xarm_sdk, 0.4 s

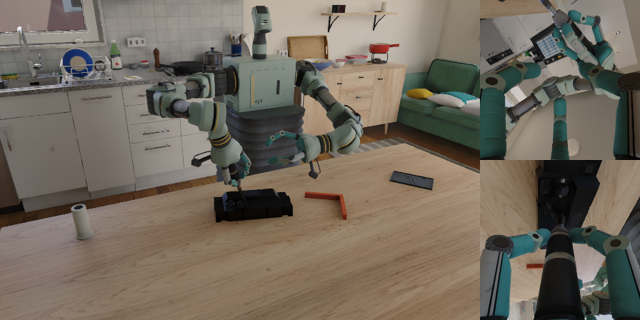R 521 -335 148, -18 36 -92, -74 57 37, 23, tips 0 -21 145, 18 10 145, -15 8 144. L 522 -210 203, -27 -95 -15, 96 -27 -3, 54, tips 0 35 147, 30 -17 147, -30 -17 147. Base. Camera 1375 -708 625, -83 38 -41, 42 91 -1
right.set_servo_cartesian([521.5, -335.5, 148.0, 158.1, 9.5, -131.4])
right.set_gripper_position(140)
right.move_thumb(0.0, -20.9, 145.2)
right.move_index(18.3, 9.9, 145.2)
right.move_middle(-15.3, 8.5, 143.9)
left.set_servo_cartesian([521.5, -210.3, 202.6, -168.5, 81.5, 85.8])
left.set_gripper_position(323)
left.move_thumb(0.0, 35.3, 146.8)
left.move_index(30.1, -17.1, 146.6)
left.move_middle(-30.4, -17.4, 146.7)
base.move(0.0, 0.0, 0.0)

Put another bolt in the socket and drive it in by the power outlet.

right.set_servo_cartesian([520.8, -332.4, 173.4, 160.3, 8.8, -131.0])
right.set_gripper_position(51)
right.move_thumb(0.0, 0.1, 134.4)
right.move_index(-6.7, -9.1, 127.2)
right.move_middle(7.4, -5.2, 128.0)
left.set_servo_cartesian([521.2, -210.2, 202.8, -168.7, 81.5, 85.6])
left.set_gripper_position(325)
left.move_thumb(0.0, 35.3, 146.9)
left.move_index(30.5, -17.2, 146.6)
left.move_middle(-29.8, -17.0, 147.0)
base.move(0.0, -0.1, 0.0)
